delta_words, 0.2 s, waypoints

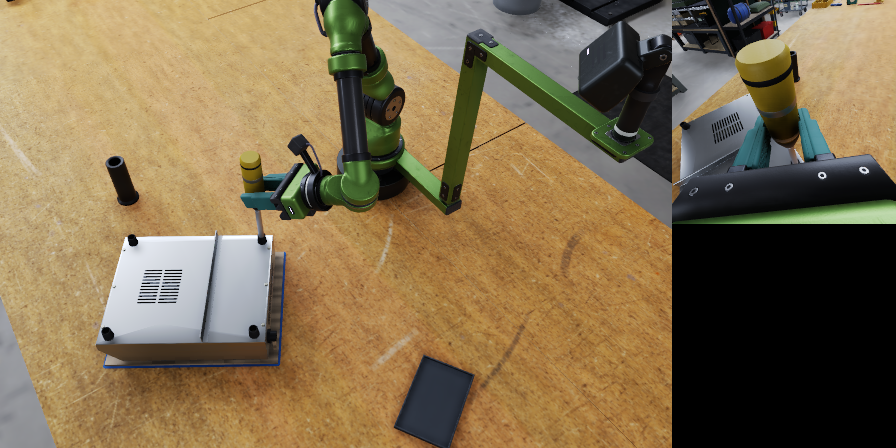R -149 789 764, -84 40 37, 40 0 91, 36. Camera 997, 0 75 66, 100 1 0

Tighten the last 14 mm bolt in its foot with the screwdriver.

R down 3 away 1 tipaway 0 close 10
